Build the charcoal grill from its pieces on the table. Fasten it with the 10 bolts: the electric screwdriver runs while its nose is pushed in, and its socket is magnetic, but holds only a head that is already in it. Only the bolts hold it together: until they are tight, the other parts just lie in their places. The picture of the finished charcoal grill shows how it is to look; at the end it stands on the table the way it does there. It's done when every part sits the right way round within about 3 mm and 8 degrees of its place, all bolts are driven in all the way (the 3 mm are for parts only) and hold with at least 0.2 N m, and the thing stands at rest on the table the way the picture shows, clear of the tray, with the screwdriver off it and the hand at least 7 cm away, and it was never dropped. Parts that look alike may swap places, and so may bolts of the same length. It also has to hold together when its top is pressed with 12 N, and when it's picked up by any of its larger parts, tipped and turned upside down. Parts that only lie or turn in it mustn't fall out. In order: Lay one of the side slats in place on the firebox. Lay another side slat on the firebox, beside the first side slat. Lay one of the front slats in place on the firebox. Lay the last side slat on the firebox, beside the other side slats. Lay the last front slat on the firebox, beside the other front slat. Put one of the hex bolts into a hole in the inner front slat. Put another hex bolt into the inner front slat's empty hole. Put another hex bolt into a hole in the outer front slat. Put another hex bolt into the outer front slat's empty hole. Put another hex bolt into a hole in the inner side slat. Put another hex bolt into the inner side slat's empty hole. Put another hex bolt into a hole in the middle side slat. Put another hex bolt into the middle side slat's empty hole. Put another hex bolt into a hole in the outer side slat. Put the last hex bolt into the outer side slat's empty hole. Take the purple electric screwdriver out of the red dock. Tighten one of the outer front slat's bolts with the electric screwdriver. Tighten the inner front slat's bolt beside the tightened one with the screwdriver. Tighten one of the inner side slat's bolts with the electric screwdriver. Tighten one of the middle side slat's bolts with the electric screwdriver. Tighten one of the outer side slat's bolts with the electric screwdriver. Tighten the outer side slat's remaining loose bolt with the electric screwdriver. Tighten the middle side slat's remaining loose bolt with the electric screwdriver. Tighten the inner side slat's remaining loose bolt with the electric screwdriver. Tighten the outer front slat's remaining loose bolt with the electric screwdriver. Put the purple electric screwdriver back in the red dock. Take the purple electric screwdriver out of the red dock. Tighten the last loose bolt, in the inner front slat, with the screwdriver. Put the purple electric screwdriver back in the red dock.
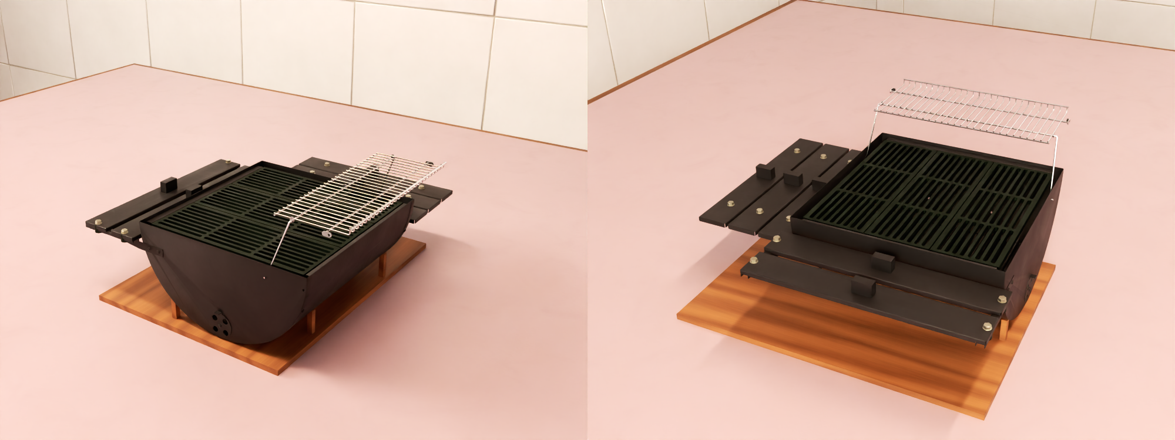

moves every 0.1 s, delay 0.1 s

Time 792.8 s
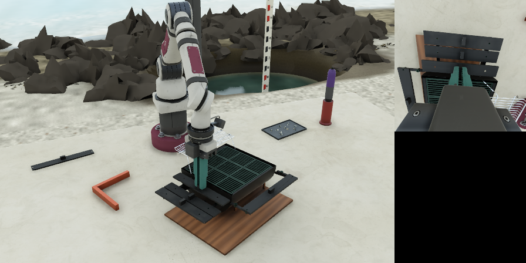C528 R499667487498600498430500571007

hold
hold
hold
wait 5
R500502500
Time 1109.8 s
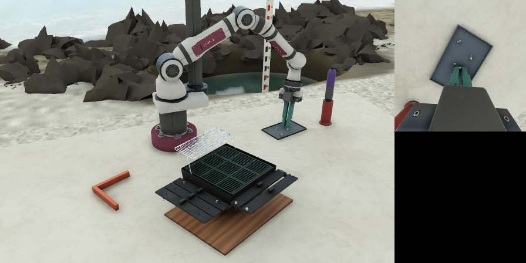C528 R582690615488597481416501555006

hold
hold
R500501500
R500501500500500500495
hold
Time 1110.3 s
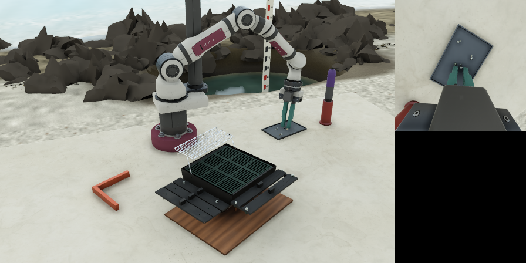C528 R582690615488597481416501555012

R500501500500500500495
R500501500500500500497
hold
hold
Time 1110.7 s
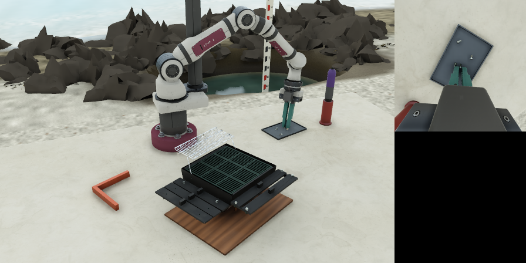C528 R582690615488597481416501555007

hold
hold
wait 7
R499495499500498500500
R498487498500497501500
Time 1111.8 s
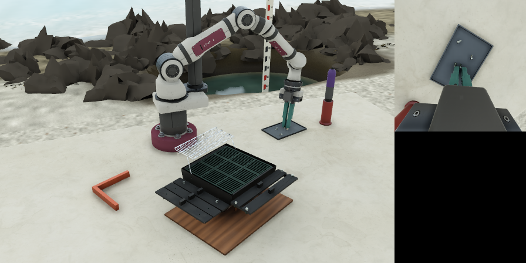C528 R582690615488597480416500554006

R496483494499490504500
R492484488498481508500
R488487483498473513500
R486490481499468516500
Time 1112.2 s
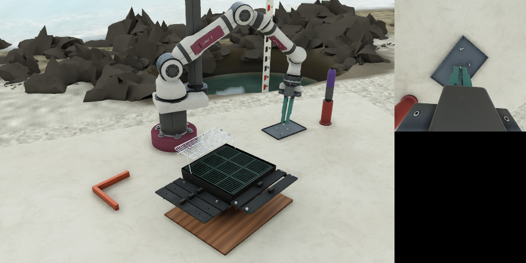C528 R580683611485596476407494536006

R485492479499465518500
R484494477500464519500
R484495476501465520500
R484496476501466521500
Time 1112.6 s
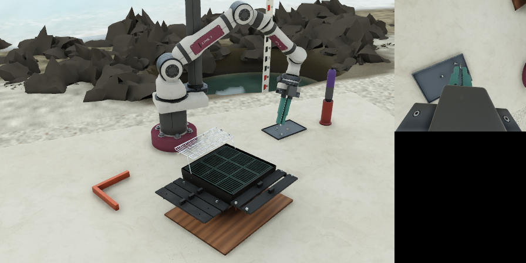C528 R573680602476591466406469484006

R484497477502467523500
R484497476503467524500
R484498476504468524500
R484498476504468525500
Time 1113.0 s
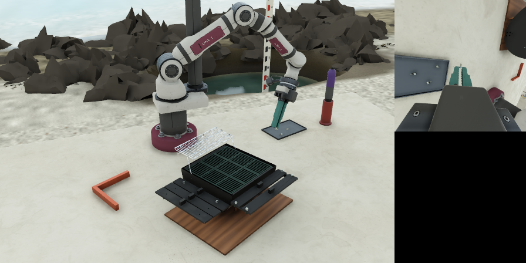C528 R566678591466583455440444442006

R485498476505469526500
R487499475506470527500
R488500475507472528500
R487501475507473529500
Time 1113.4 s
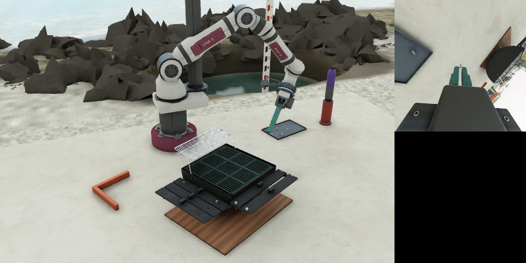C528 R560678581459573445496439421006

R487501476508473529500
R487502477508474530500
R488503478508476529500
R489503479509479528500
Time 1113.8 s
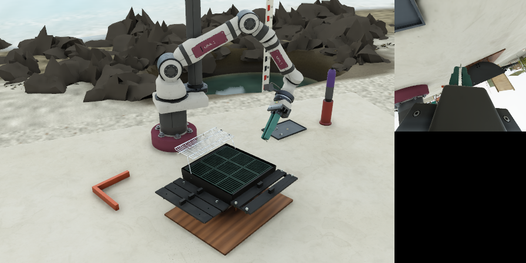C528 R554678570453561436551460424006

R490504480508482525500
R491507482507484523500
R493509485506487519500
R495511489505490515500
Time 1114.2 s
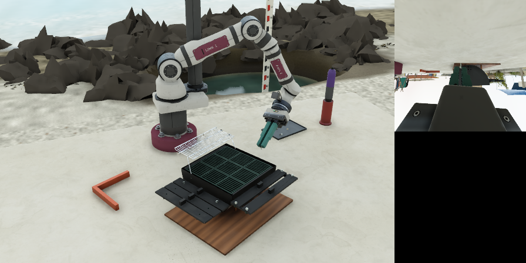C528 R550681562449551431578494438006

R497513494503493510500
R499513497
R500510499501499501500
R500507500
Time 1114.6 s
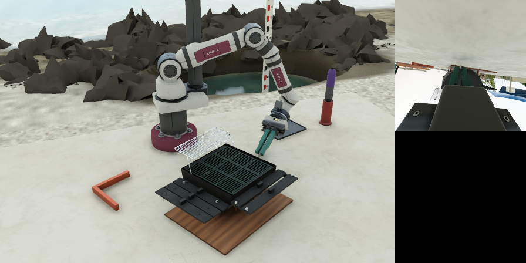C528 R549686559449547428583506445006

R500504500
R500503500
hold
R500503500
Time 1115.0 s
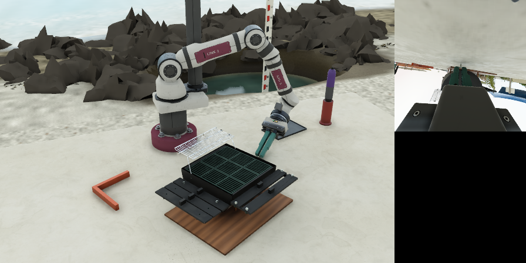C528 R549687559449548428583507445006

hold
hold
hold
hold
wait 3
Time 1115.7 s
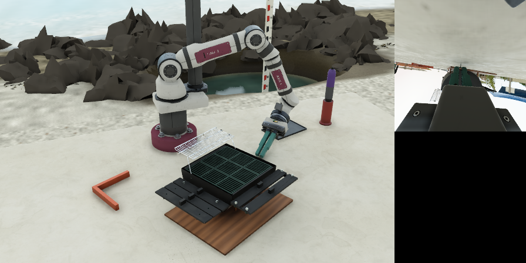C528 R549687559449547428583506445006

R499502500501500499508
hold
hold
hold
hold
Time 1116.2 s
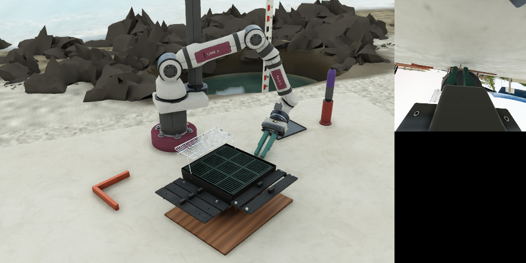C528 R549688559449548428583506445014

R501493501500502499500
R502487502500504496500
R502487502500510490500
R500491501500517485500
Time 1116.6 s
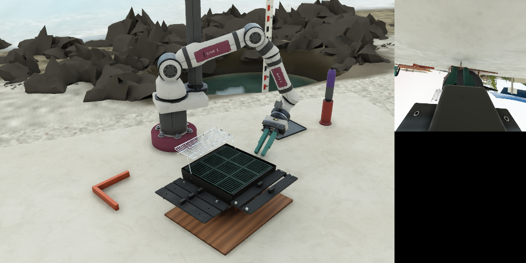C528 R549685559449550430582504443014

R500494500500522480500
R500496501499526477500
R500496501499529477500
R500497500498531477500
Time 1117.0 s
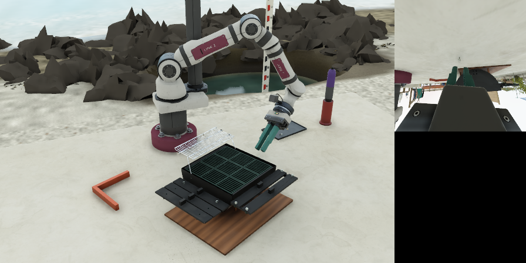C528 R549682560446565446558483420014

R500498500497532478500
R500497500497533479500
R500497500497533480500
R500498500497534481500
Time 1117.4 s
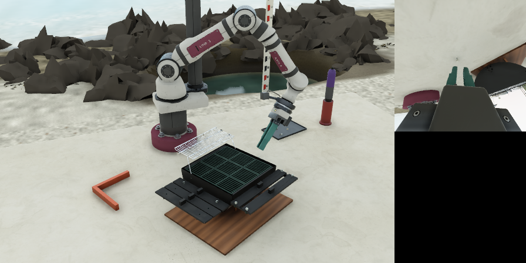C528 R549681560450581469506468406014

R500498500497535482500
R500498499497535483500
R499499499497536483500
R499500500497536484500
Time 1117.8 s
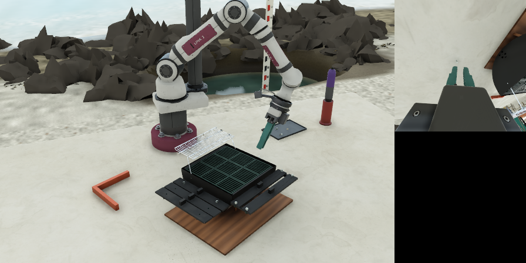C528 R549680560464592488449469419014

R500500500497535485500
R501499500498533486500
R500500500498530488500
R500501500499527490500
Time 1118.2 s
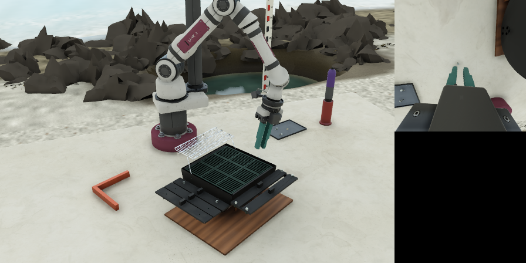C528 R549680560483599498410484459014

R500501500499524491500
R500501500499520493500
R500503500500516494500
R500504500500513496500
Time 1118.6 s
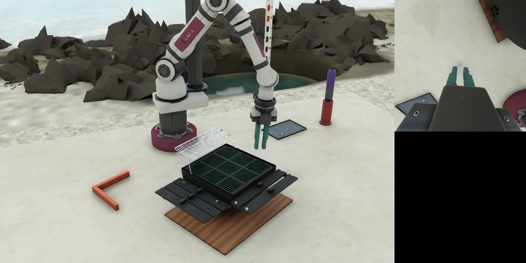C528 R549681560496600500400496495014

R500503500500507498500
R500501500500502499500
hold
hold
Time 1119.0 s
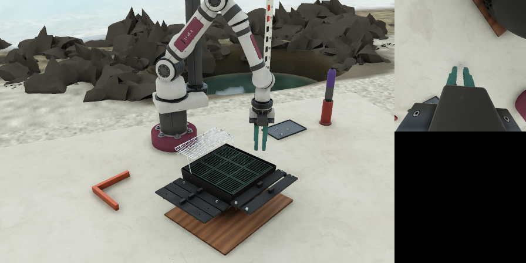C528 R549682560501600500400501508014

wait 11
R500505500
R499510500
R499511501
R499510501
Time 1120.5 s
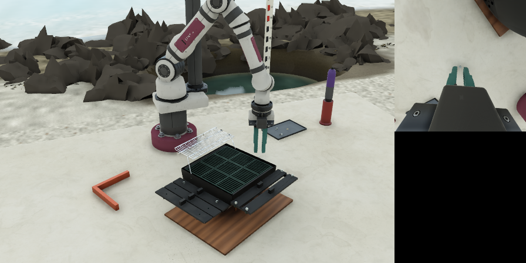C528 R549685560500600500400500507014

R500508500
R501506499
R501504499
R500503500
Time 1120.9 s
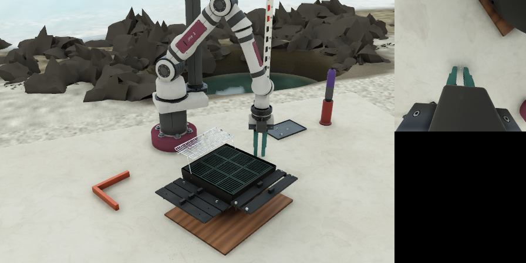C528 R549688560500600500400500507014

hold
hold
R500500500
R500501500500500500497
hold
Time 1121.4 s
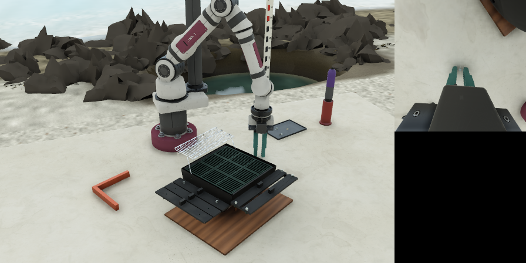C528 R549689560500600500400500507014

hold
R500499500500500500497
hold
R500500500500500500497
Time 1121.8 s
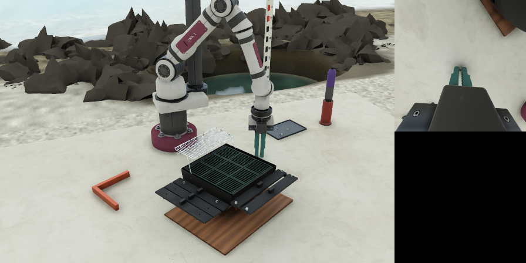C528 R549689560500600500400500507006

hold
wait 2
R500502500
R500503500500500500507
hold
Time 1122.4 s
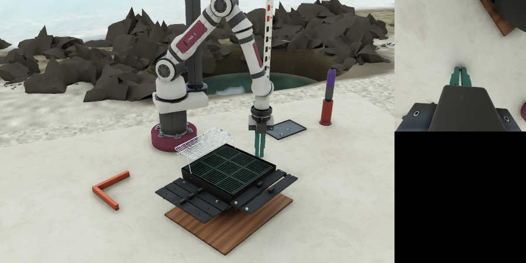C528 R549689560501600500400501507005

R499503500
R499502500500500500507
hold
R500502500
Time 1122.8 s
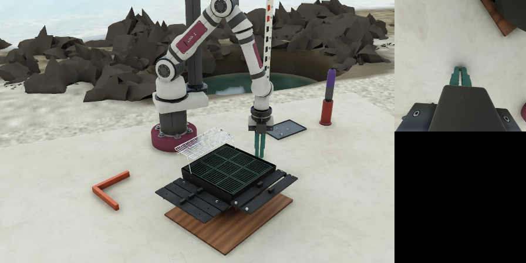C528 R549689560501600500400501507005

hold
hold
hold
hold
hold
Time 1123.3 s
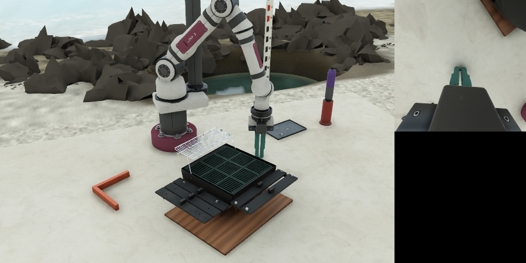C528 R549689560501600500400501507005

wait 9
R499497500500500500504
R499487499
R498476496500497500500
R495468492500493500500
R492464486500488501500
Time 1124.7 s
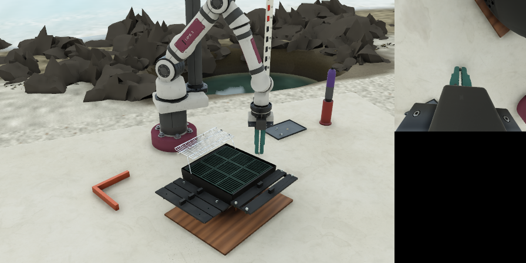C528 R549683559501600500400501506005

R490464479500481501500
R487467472499474501500
R483472466499470501500
R481477462499468501500
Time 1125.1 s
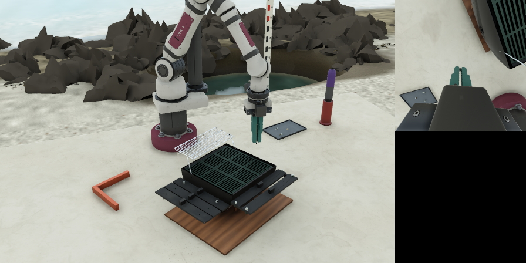C528 R544668551502600500402502478005

R481481461499467501500
R480484461499467501500
R480487461499466501500
R480489460499465501500
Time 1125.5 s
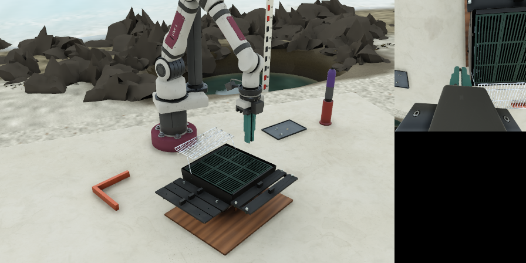C528 R536659534502600501424502435005

R480490459498466501500
R480493459498466501500
R480495461499465501500
R480497462499465501500
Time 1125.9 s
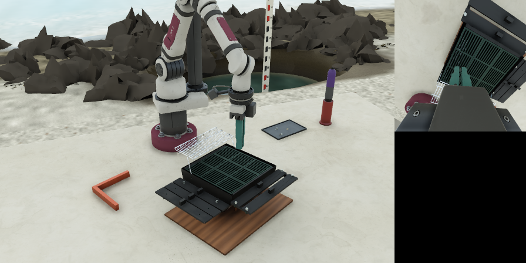C528 R527655517501600501466501406005

R480499461499465500500
R481500461499465500500
R481502461499465500500
R480504460498465500500
